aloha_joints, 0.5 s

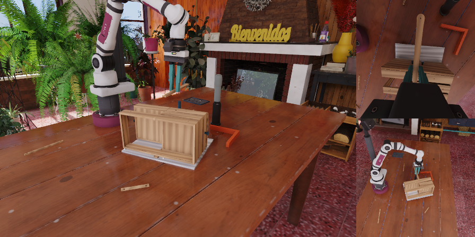R joints -13 23 94 -23 80 -120, 380 87 214, -7 -2 -100, 93 36 -7, 14. Camera 954 -446 395, -67 65 -36, 69 72 -1
[-0.230, 0.394, 1.642, -0.402, 1.390, -2.100, 0.18]

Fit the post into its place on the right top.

[-0.033, 0.459, 1.664, -0.342, 1.204, -2.238, 0.00]
